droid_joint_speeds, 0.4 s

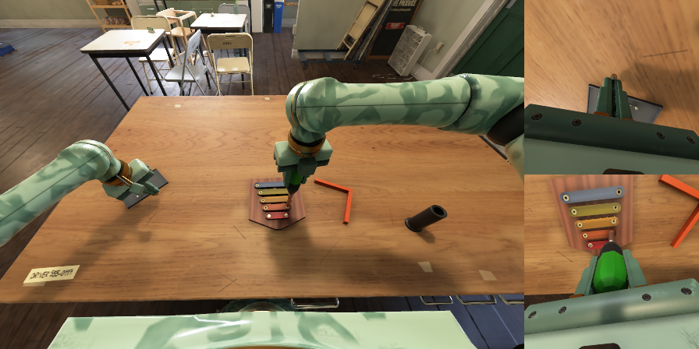R joints 103 30 -95 115 122 -103 107, 424 -88 175, 1 0 -100, 17 -99 0, 34. L joints 33 61 -32 108 92 -93 101, 474 354 50, 21 -14 -97, -66 72 -24, 3. Torso joints 276. Base. Camera 166 -1 543, 60 -1 -80, -1 -100 0

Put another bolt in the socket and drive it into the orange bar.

[-0.01, 0.00, 0.00, 0.00, -0.01, 0.00, 0.00, 1.00, -0.21, -0.05, 0.00, 0.49, -0.41, 0.28, -1.44, 1.00, -0.001, 0.000, 0.000, 0.000]
